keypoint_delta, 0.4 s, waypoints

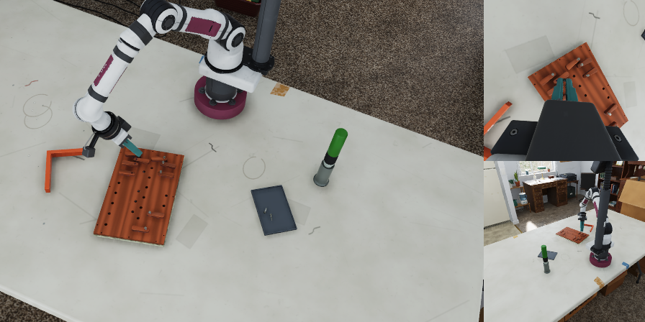R -173 1176 835, 39 90 18, 70 -17 -69, 5. Camera 1255, 9 82 57, 99 -11 0

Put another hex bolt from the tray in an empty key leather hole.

R491524498505495508499497516
